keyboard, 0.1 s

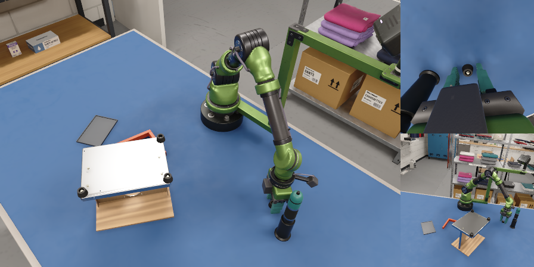R 234 897 557, 0 100 1, -7 -1 100, 41. Camera 913, 0 72 69, 100 -1 0

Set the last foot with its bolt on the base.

> x39
